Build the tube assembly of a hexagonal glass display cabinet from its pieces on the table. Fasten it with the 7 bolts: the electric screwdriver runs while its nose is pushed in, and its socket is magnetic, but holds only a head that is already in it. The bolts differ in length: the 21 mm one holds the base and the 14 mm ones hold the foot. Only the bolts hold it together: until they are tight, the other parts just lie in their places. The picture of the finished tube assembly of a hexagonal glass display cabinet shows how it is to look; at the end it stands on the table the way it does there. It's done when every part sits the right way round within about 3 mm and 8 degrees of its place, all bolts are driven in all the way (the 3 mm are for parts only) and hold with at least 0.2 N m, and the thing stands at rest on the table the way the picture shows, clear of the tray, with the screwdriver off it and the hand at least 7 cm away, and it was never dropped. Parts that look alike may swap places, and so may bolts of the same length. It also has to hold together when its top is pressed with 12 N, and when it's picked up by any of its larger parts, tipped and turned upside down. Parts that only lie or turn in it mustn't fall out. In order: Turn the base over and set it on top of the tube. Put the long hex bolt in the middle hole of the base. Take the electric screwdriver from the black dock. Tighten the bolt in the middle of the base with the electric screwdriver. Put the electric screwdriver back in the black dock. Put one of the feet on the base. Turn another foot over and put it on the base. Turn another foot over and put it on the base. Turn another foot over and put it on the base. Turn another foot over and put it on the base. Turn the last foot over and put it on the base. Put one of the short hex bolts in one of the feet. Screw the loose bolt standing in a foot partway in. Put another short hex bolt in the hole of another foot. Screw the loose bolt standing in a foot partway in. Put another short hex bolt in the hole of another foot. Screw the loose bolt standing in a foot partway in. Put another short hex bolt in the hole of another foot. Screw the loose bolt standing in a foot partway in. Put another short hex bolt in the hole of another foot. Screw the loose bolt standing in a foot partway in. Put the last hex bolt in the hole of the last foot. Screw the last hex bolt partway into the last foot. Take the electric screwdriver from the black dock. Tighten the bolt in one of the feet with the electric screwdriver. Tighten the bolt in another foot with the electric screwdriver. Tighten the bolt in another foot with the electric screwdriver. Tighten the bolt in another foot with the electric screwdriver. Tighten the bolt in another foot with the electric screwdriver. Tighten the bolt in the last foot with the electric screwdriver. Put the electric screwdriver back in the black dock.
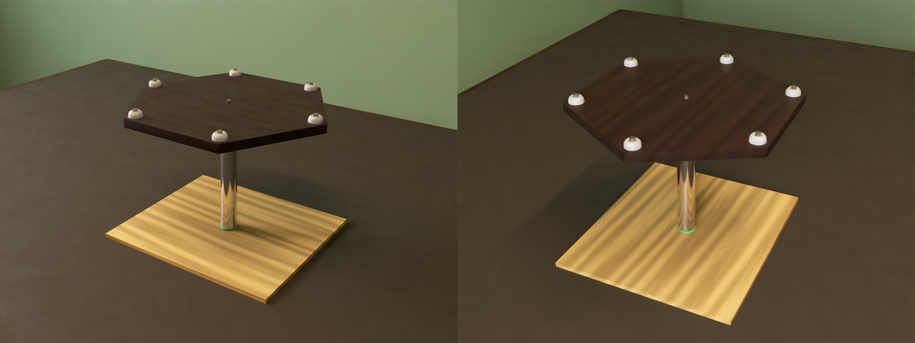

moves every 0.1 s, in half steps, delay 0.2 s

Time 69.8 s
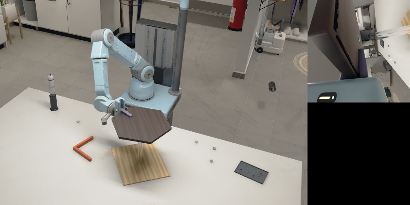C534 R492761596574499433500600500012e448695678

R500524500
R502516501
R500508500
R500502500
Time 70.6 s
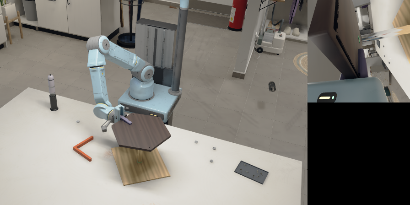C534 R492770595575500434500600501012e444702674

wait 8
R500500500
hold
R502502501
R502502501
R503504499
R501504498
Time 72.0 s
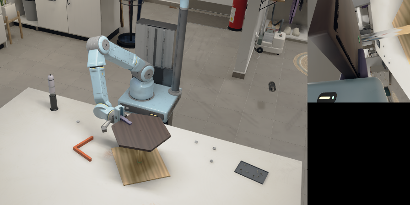C534 R492770595575500434500600501012e444702674

R500504500
R500502500
R500502500
R500502500
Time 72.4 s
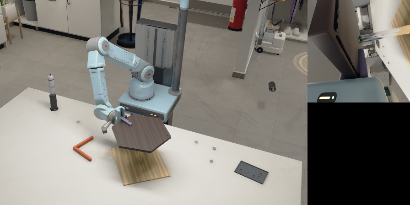C534 R492772595575500434500600501012e443703673

R500498500
hold
hold
hold
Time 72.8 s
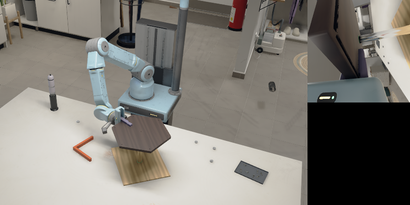C534 R492772595575500434501600500012e443704673

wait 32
R500500500500500500515
R499500502500500500512
hold
R500500500
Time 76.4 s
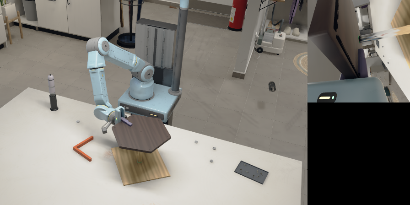C534 R492772595575501434500600501016e443704673

R500502500498500499505
R500506500
R496506503
R490504510
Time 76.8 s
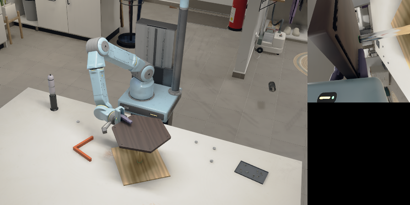C534 R492772595575500434501600500030e443704673

R478502520
R467500528
R461500534
R460500535
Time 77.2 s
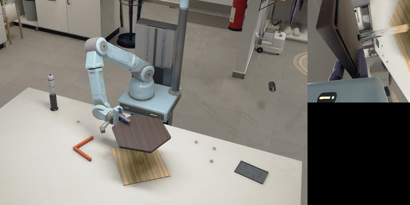C534 R489773598575500434501600500030e441704674

R459500534
R459500534
R466500529
R474502522
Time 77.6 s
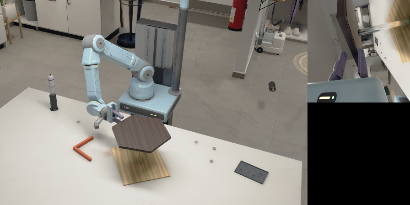C534 R480773606575500434501600500030e437703681

R486502513
R494500506
hold
hold
